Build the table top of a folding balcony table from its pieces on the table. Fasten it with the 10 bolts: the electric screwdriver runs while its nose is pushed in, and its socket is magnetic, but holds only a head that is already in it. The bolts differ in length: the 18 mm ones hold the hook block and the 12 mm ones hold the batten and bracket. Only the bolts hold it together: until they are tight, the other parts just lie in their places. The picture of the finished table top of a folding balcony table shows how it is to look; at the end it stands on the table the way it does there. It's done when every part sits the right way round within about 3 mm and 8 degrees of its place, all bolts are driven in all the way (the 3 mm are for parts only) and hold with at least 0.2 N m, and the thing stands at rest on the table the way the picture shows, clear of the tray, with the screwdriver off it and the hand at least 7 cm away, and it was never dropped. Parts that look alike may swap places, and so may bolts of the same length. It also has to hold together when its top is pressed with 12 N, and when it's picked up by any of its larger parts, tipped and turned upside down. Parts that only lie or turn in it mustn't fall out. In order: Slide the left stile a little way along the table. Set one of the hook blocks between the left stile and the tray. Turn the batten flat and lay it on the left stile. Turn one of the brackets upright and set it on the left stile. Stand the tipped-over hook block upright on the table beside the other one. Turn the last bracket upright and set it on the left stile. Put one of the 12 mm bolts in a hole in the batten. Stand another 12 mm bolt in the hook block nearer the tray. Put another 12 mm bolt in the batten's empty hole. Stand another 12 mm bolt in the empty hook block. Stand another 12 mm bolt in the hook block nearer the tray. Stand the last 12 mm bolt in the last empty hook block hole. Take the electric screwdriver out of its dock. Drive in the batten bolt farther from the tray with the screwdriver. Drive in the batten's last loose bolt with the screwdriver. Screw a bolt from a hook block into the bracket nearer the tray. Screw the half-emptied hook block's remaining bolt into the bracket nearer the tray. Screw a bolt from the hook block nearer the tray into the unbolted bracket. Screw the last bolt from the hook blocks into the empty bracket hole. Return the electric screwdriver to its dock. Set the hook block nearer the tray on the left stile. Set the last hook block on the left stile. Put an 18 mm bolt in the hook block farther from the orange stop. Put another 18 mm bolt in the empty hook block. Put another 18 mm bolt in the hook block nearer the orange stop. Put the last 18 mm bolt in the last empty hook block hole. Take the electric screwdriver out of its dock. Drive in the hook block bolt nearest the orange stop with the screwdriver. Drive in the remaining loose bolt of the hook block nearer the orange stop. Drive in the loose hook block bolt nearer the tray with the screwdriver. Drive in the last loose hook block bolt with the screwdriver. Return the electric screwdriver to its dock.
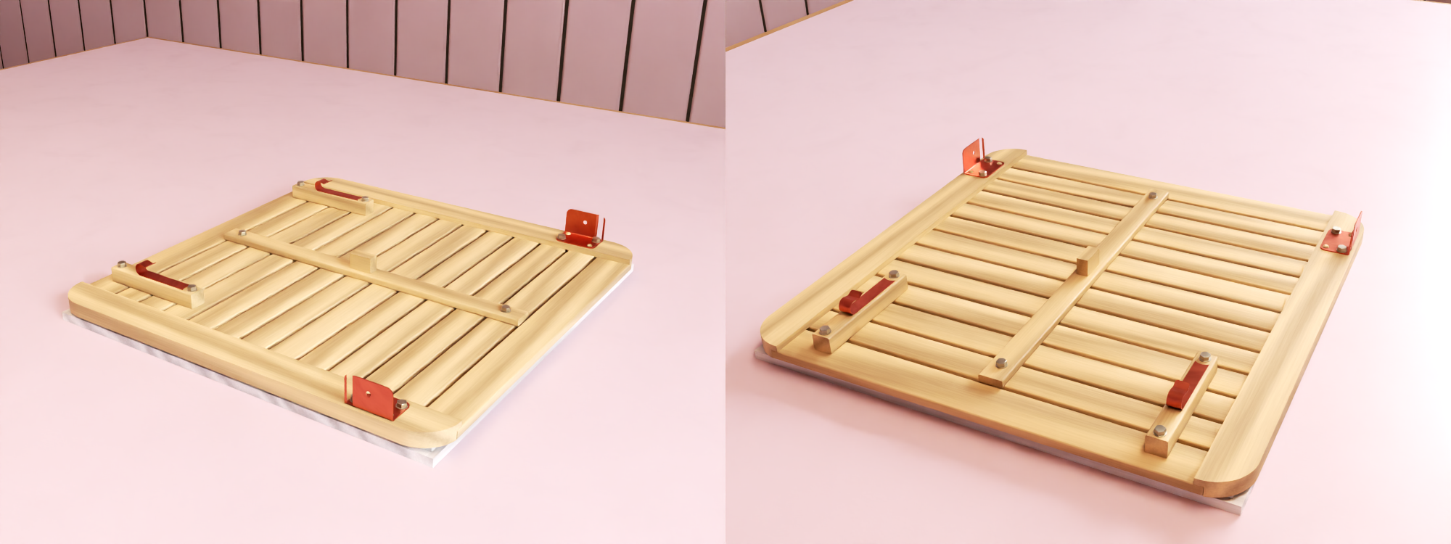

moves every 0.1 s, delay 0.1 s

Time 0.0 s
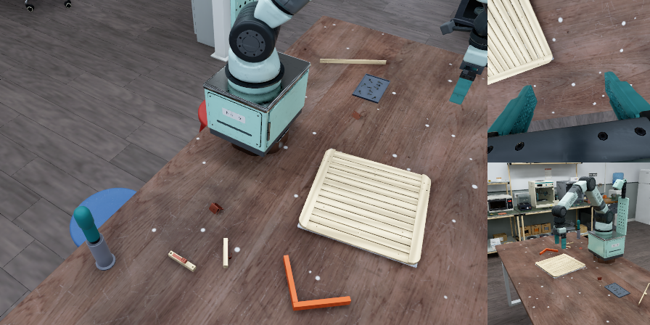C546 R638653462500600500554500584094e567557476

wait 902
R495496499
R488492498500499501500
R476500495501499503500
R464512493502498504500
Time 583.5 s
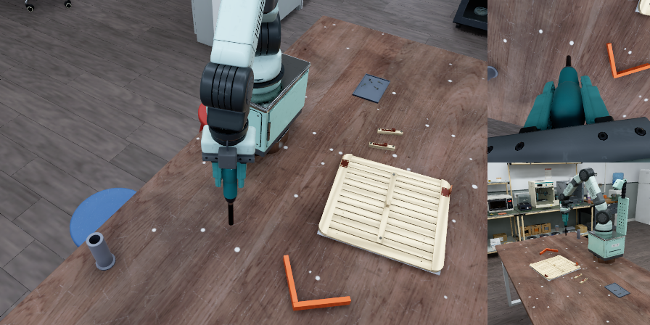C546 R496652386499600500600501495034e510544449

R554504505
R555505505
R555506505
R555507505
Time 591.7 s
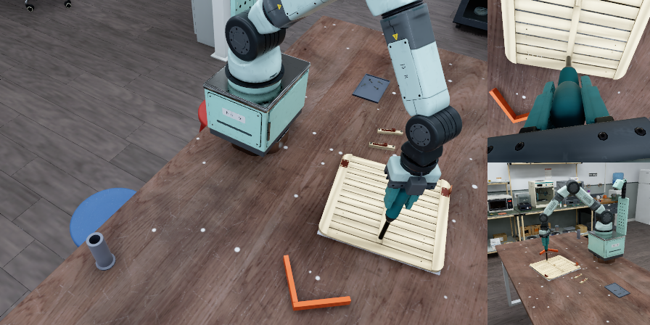C546 R588680393499600500600501495034e555564441

hold
R499505500
hold
R500505500
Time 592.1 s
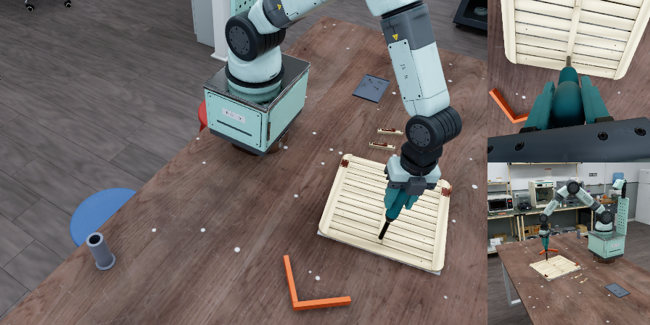C546 R587681393499600500600501495034e555565441

R500505500
hold
hold
hold
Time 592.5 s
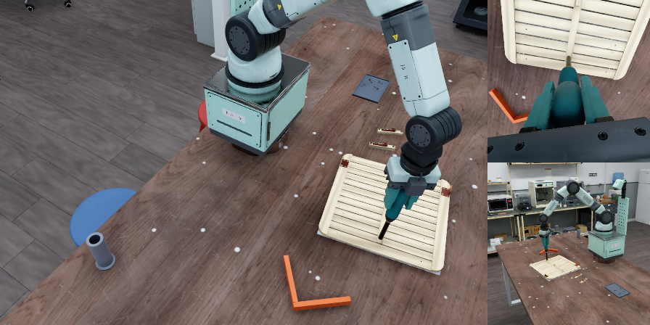C546 R588681393499600501600501495034e555565441

R500505500
hold
hold
R499505500
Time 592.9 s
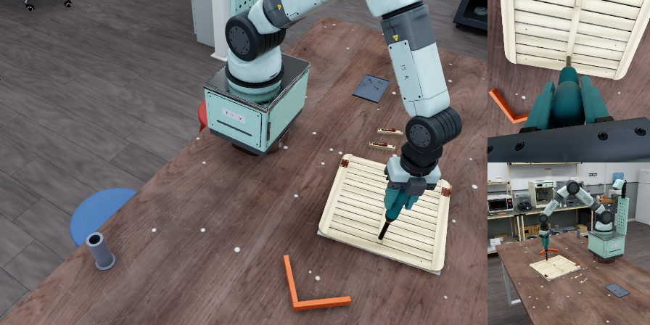C546 R588681393499600501600501495034e556565441

hold
hold
R500505500
hold
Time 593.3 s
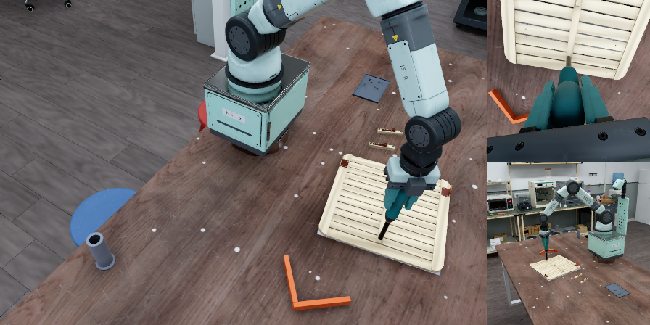C546 R587681393499600500600501495034e555565441

R500505500
hold
hold
R499505500
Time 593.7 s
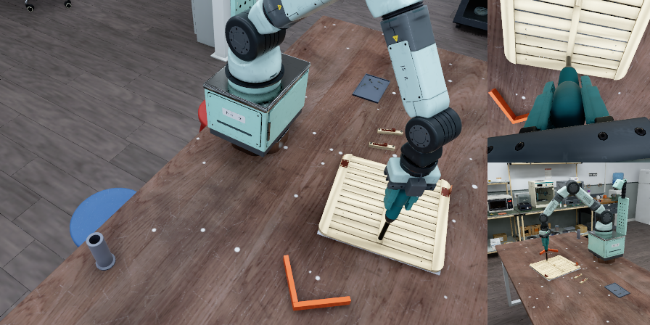C546 R588681393499600501600501495034e556565441

hold
R500505500
hold
hold
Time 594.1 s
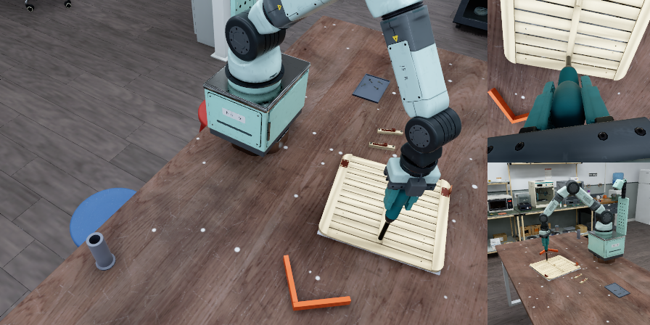C546 R588681393499600500600501496034e556565440

R499506500
hold
hold
hold
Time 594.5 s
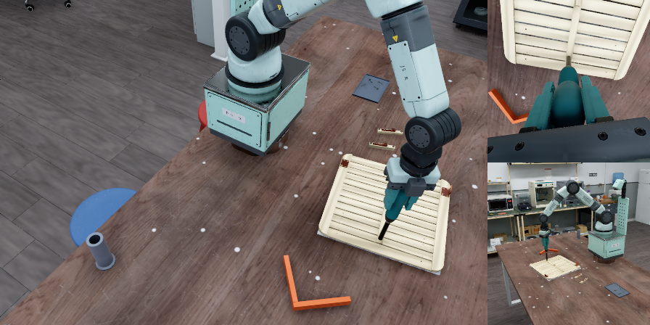C546 R587681393499600500600501495034e556565440

hold
hold
Re509503505
R500505501
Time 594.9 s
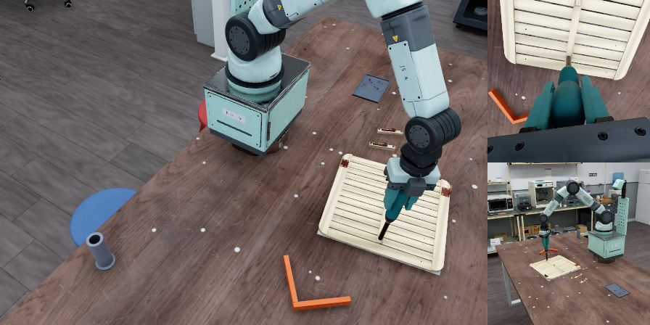C546 R587681393499600501600501495034e556565440

R500501501499499500500
R500496500499497500500
R499493500
R500492500500498500500
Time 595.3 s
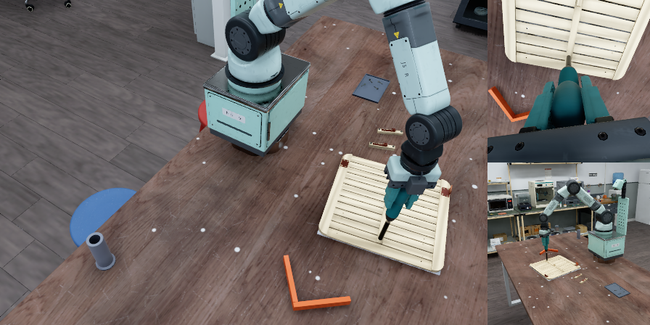C546 R587680393499600500600501498034e557565443

R500492500
R500497500500499500500
hold
hold
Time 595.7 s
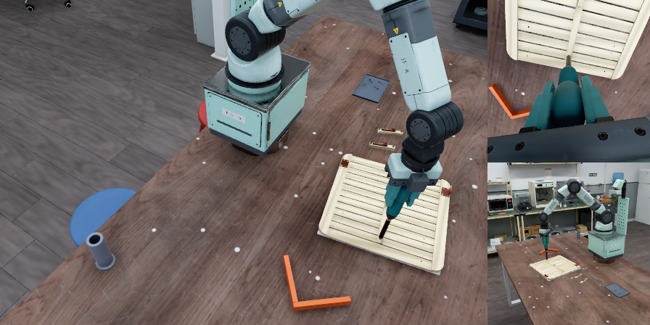C546 R587678393499600500600501499034e556563443

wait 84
R501496501
R502487504
R504481512
R509479524
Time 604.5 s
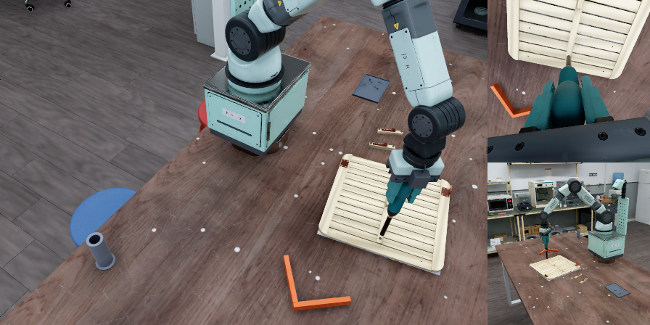C546 R588675394499600500600501499034e556562444

R514482534
R516486540
R517490543
R518493545
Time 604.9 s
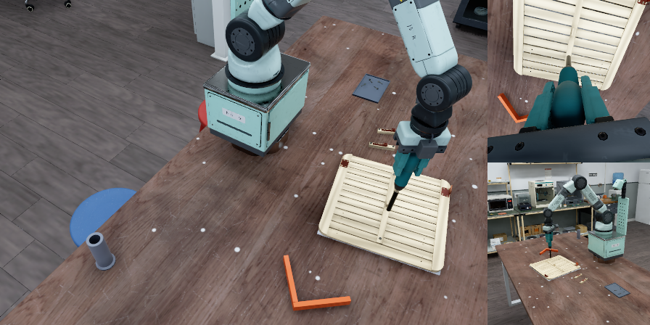C546 R594668410499600500600501499034e555556455

R518496545
R519499546
R518501545
R517505542
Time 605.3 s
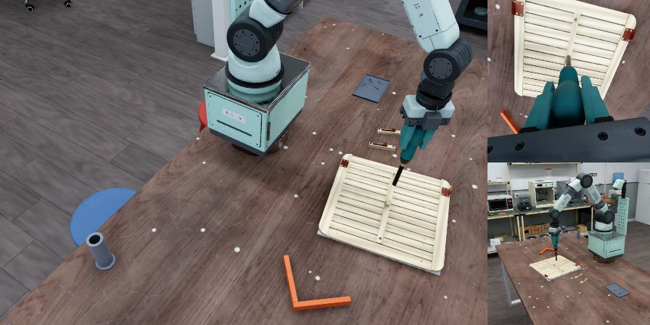C546 R602667429499600499600501499034e557552466

R515508537
R512512530
R509515522500500499500
R505516512
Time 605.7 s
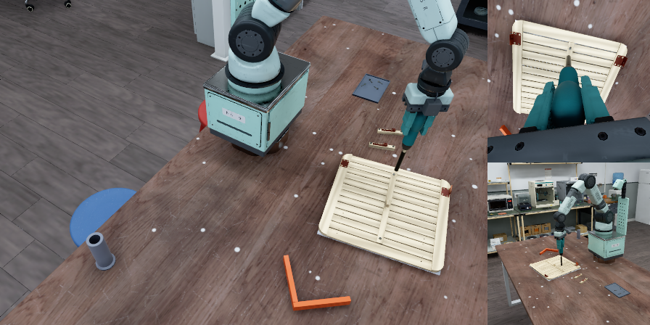C546 R609672444499600499600501499034e561553473

R501513505
R500506501
hold
hold
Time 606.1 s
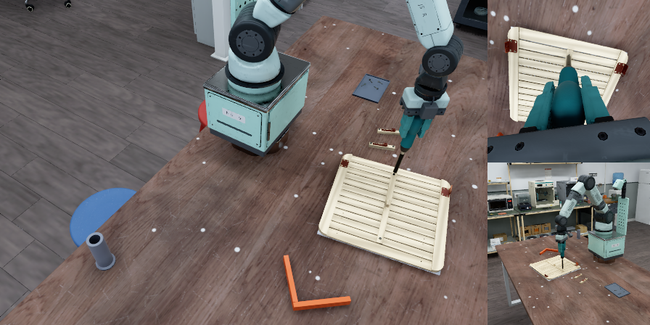C546 R609676446500600499600500499034e564555473

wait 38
R500501500
R500503500
R499504500
R500504500
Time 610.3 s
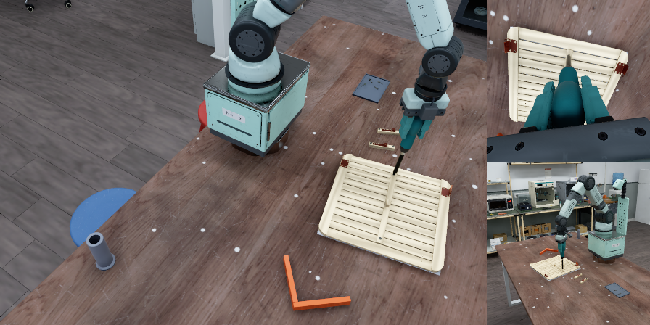C546 R609677446500600499600500499034e564556473

R500503500
hold
R501500501
R502500502
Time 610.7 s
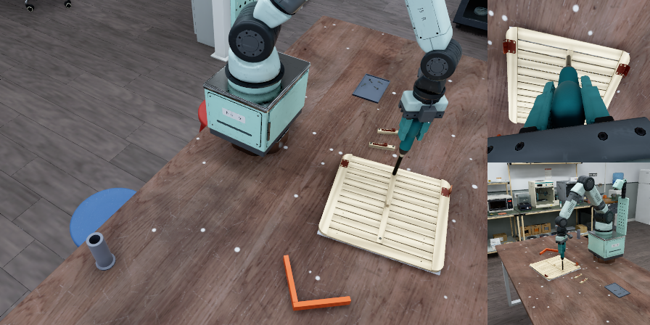C546 R609679446500600499600500499034e565556473

hold
hold
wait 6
R500501500
R500504500
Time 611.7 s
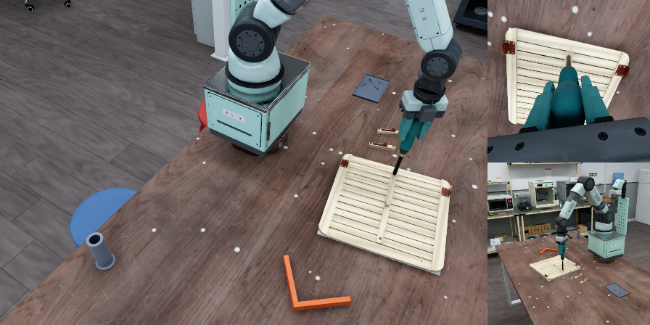C546 R610679447500600499600500499034e565557473

R500507500
R500508500
R500505500
hold
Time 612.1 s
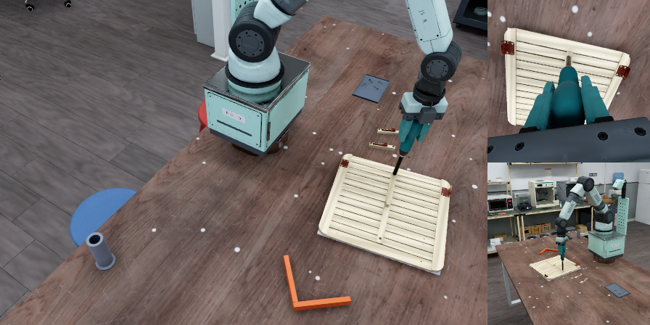C546 R610680447500600500600500499034e566558473

hold
hold
hold
R500505500
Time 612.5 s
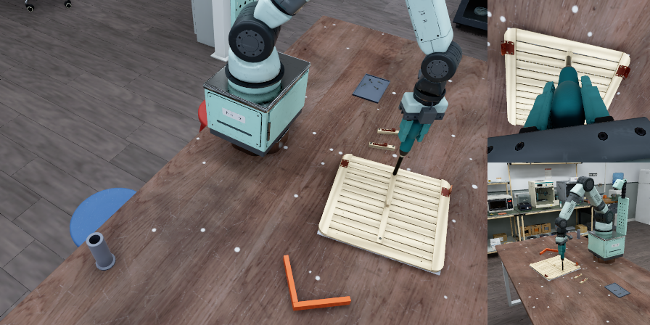C546 R610680447500600500600500499034e566558473

hold
hold
R499505500
hold
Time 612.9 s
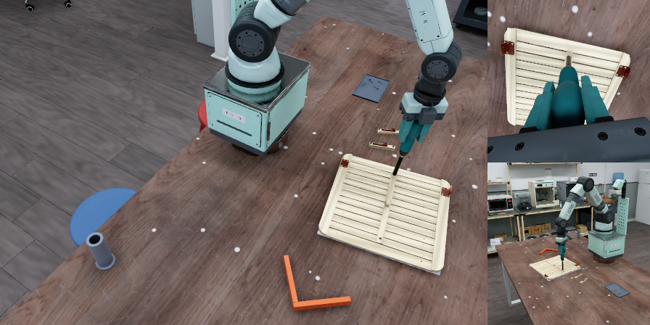C546 R610680447500600500600500499034e566558473

hold
R500505501
hold
hold
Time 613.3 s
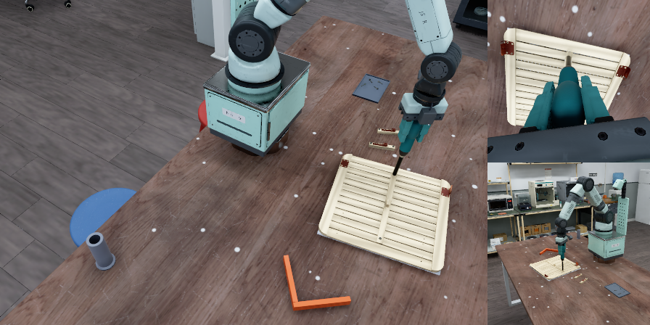C546 R610680447500600500600500499034e566558473

R499505500
hold
hold
R500505500
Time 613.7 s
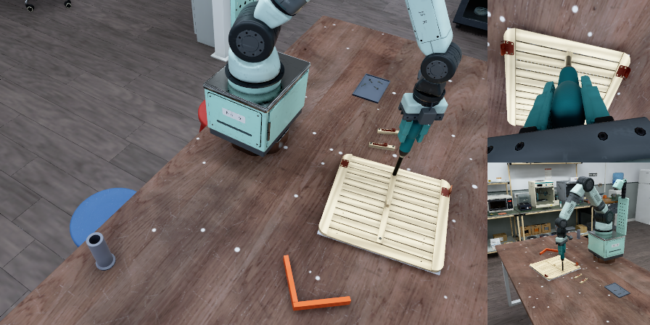C546 R610681447500600500600500499034e566558473

hold
hold
hold
hold
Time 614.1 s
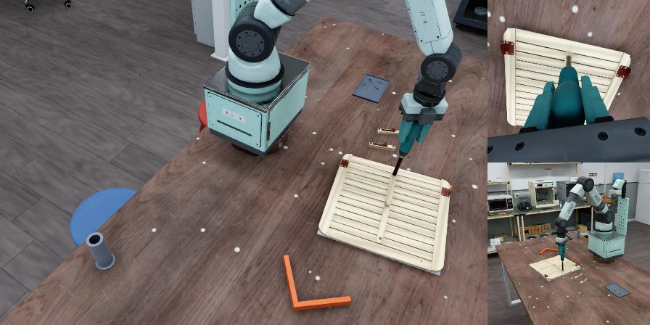C546 R610681447500600500600500499034e567558472

R499505500
hold
hold
R500505501
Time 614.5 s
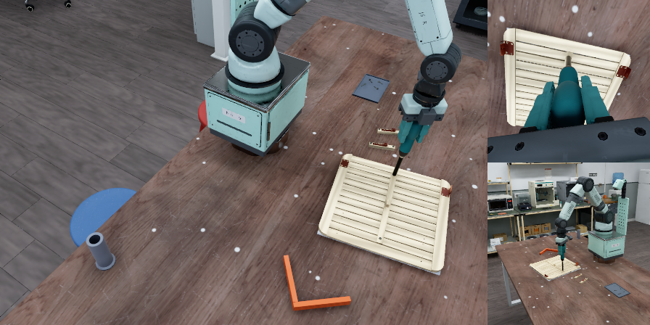C546 R610681447500600500600500499034e567558472

hold
hold
hold
R499505500
